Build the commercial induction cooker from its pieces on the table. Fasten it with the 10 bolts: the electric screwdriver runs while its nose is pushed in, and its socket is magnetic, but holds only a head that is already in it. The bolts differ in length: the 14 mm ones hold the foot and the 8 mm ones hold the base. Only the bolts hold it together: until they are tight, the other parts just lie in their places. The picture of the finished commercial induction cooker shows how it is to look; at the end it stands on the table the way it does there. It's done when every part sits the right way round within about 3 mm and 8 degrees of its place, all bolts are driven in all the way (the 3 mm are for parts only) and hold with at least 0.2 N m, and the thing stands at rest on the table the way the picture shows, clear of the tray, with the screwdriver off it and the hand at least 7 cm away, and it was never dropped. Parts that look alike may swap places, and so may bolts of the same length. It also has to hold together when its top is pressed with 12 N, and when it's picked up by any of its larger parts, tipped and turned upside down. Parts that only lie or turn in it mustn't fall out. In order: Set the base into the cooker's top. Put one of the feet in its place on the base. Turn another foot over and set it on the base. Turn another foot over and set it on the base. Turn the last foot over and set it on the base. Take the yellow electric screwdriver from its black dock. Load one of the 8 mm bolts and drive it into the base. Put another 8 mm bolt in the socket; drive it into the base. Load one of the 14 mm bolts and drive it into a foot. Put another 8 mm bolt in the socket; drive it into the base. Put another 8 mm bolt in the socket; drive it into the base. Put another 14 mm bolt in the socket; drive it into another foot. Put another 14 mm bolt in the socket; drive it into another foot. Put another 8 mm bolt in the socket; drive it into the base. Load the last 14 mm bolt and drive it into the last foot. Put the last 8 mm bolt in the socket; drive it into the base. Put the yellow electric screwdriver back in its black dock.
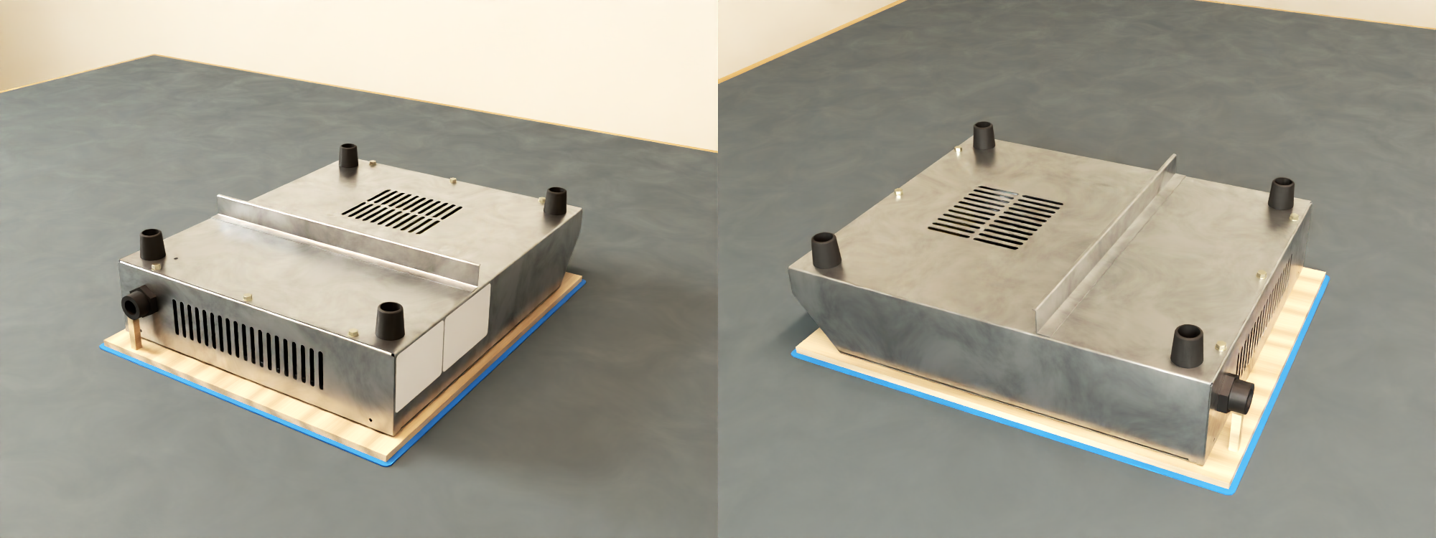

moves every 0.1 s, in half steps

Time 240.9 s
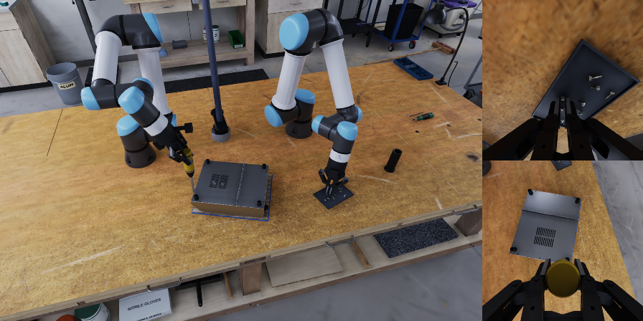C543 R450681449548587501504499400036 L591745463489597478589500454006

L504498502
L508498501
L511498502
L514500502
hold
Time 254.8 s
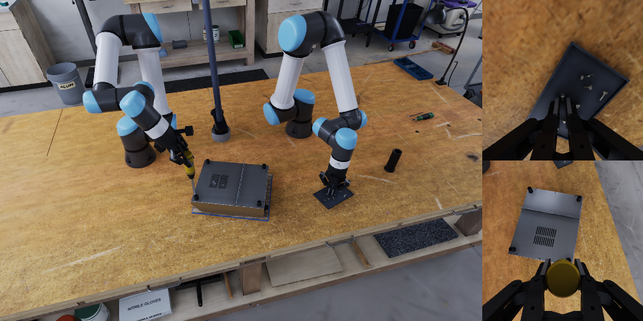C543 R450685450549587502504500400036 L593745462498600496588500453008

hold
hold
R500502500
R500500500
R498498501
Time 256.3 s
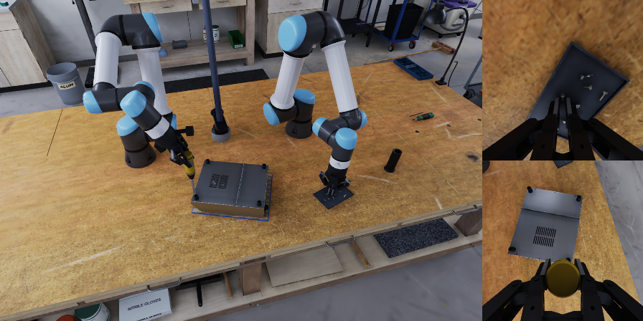C543 R450685449548588502504500400036 L593745462498600496588500453008

R501506502
R500506500
hold
hold
hold
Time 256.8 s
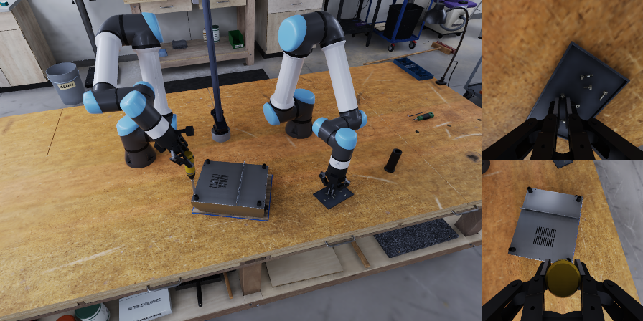C543 R450685449549587502504500400036 L593745462498600496588500453008

hold
hold
hold
hold
R500502500
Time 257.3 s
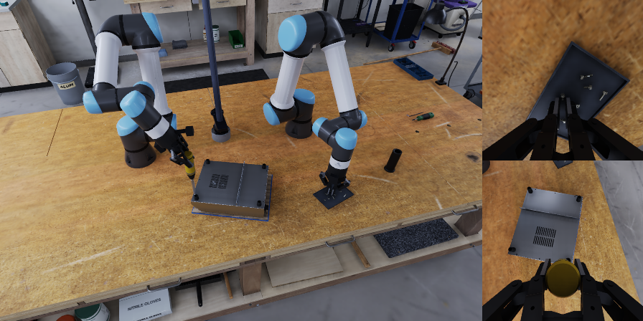C543 R450685449549587502504500400036 L593745462498600496588500453008

R500500500
R500498500
R500496500
R498496501
R498494501
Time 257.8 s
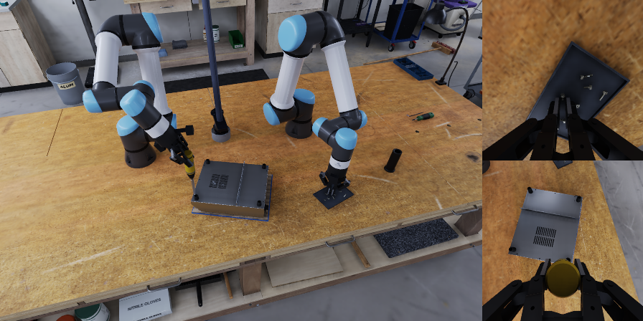C543 R450684449548587501504499400036 L593745462498600496588500453008

R497494500
R497498500
R497500500
R497502500
R499504498
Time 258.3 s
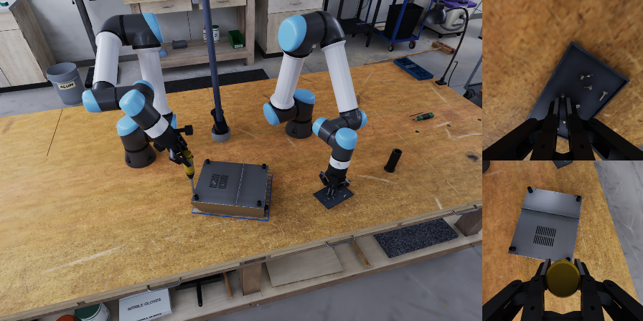C543 R450684449549587501504499400036 L593745462498600496588500453008

R499506498
R500506500
R500504500
hold
R498502501
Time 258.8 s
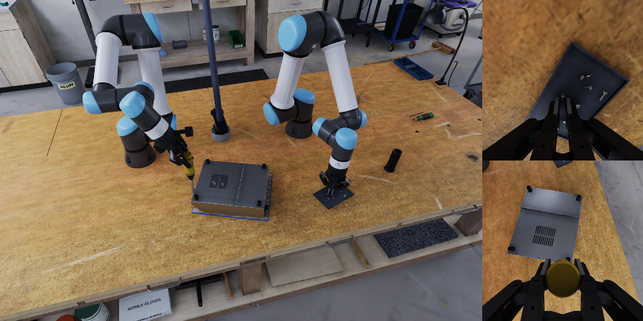C543 R450685449549587501504499400036 L593745462498600496588500453008

hold
hold
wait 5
R503500500
R504500502
R501500504
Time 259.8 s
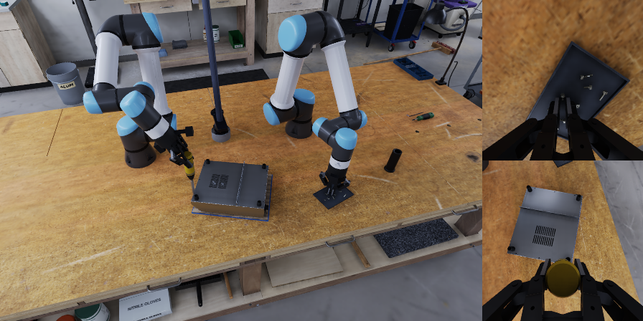C543 R450685449548588501504499400036 L592745462498600496588500453008

R498500504
R497500502
R496500498
hold
R498500497
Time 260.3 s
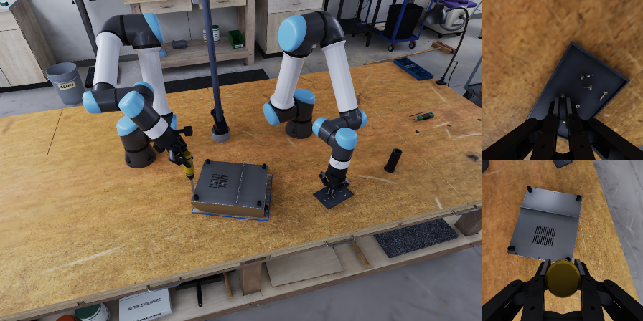C543 R449685449549587501504499400036 L592745462498600496588500453008

R500500497
R502500496
R503500498
R503500500
R502500503
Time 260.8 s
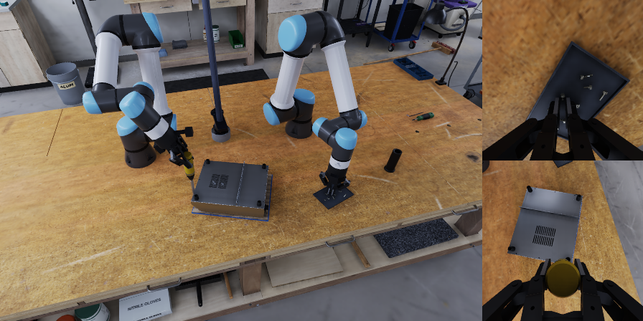C543 R450685449548588502504500400036 L593745462498600496588500453008

R501500504
R499500506
R498500504
R498500501
R499498498
